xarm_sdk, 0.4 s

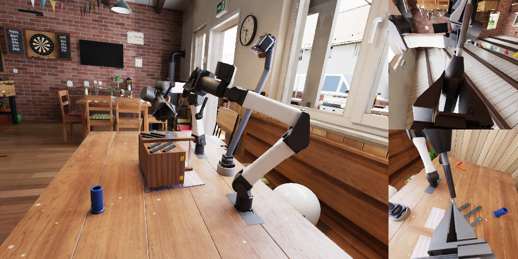R 302 18 319, -24 85 -47, 87 40 28, 1. L 256 51 441, 36 -92 17, 88 39 26, 34. Camera 474 923 483, -28 -93 -24, -96 27 7
right.set_servo_cartesian([302.4, 17.8, 319.2, 149.0, -56.7, 141.2])
right.set_gripper_position(16)
left.set_servo_cartesian([256.0, 51.0, 440.9, 56.7, 71.8, -10.7])
left.set_gripper_position(387)

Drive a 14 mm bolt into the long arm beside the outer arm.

right.set_servo_cartesian([303.2, 17.7, 317.6, 149.6, -56.3, 140.4])
right.set_gripper_position(6)
left.set_servo_cartesian([256.4, 51.3, 440.9, 56.7, 71.8, -10.7])
left.set_gripper_position(265)
